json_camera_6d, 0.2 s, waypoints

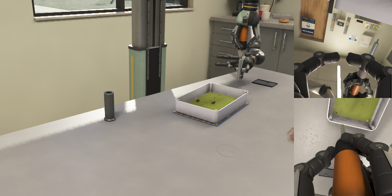R 422 -233 1321, -5 92 38, -93 -19 32, 29, tips 0 -19 144, 23 6 146, 0 28 145, -23 6 146. L 427 -150 1513, -75 30 -58, 65 43 -62, 9, tips 0 14 129, 23 -102 129, 0 -13 131, -23 -101 131. Base. Camera 514, 1 -94 -35
{"right": {"position": [0.422, -0.233, 1.321], "rotation": [-0.368, 0.339, -0.866, -0.928, -0.187, 0.321], "gripper": 0.029, "thumb": [0.000, -0.019, 0.144], "index": [0.023, 0.006, 0.146], "middle": [0.000, 0.028, 0.145], "ring": [-0.023, 0.006, 0.146]}, "left": {"position": [0.427, -0.150, 1.513], "rotation": [-0.068, 0.850, 0.522, 0.652, 0.434, -0.622], "gripper": 0.009, "thumb": [0.000, 0.014, 0.129], "index": [0.023, -0.102, 0.129], "middle": [0.000, -0.013, 0.131], "ring": [-0.023, -0.101, 0.131]}, "base": [0.000, 0.000, 0.000]}

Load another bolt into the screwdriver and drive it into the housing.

{"right": {"position": [0.426, -0.204, 1.305], "rotation": [-0.368, 0.336, -0.867, -0.929, -0.182, 0.323], "gripper": 0.015, "thumb": [0.000, 0.005, 0.133], "index": [0.023, -0.004, 0.141], "middle": [0.000, 0.007, 0.138], "ring": [-0.023, -0.002, 0.143]}, "left": {"position": [0.443, -0.150, 1.522], "rotation": [-0.143, 0.712, 0.688, 0.649, 0.592, -0.477], "gripper": 0.010, "thumb": [0.000, 0.015, 0.129], "index": [0.023, -0.102, 0.129], "middle": [0.000, -0.013, 0.131], "ring": [-0.023, -0.104, 0.128]}, "base": [0.000, 0.000, 0.000]}
